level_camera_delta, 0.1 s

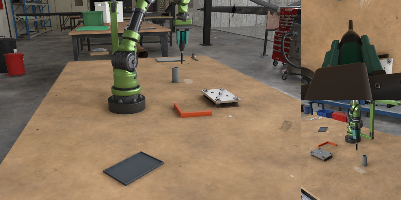R 171 194 1587, -1 100 1, 98 1 18, 34. Camera 1199, -1 32 95, 100 2 0

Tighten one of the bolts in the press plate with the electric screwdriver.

R521499455499521500466
